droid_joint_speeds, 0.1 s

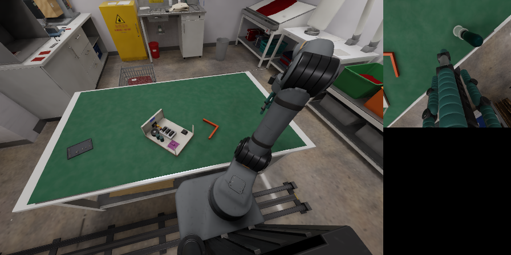R joints 47 -1 13 93 -26 87 -68, 396 -362 268, 0 -2 -100, -6 -100 2, 58. Torso joints 705. Base. Camera 12 152 771, 58 -13 -80, -22 -98 0

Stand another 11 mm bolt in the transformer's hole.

[-0.26, -0.20, -0.36, 0.48, 0.07, -0.13, -0.04, 0.55, 0.000, 0.000, 0.000, 0.00]
